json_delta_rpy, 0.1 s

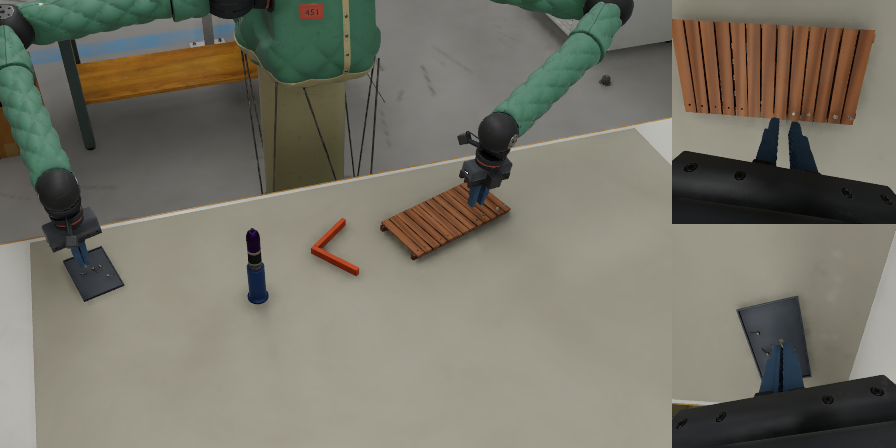R 606 -715 70, 1 4 -100, 27 -96 -3, 2. L 700 207 97, -7 -8 -99, -14 99 -7, 14. Base. Camera 1988 -552 1357, -70 22 -68, 29 96 1

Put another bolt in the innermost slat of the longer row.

{"right": {"position": {"x": 2.1, "y": 18.3, "z": 11.3}, "rotation": {"roll": 1.3, "pitch": -0.5, "yaw": 3.9}, "grip": 0.00}, "left": {"position": {"x": -1.4, "y": -20.6, "z": 10.3}, "rotation": {"roll": -2.9, "pitch": -1.1, "yaw": -4.7}}}
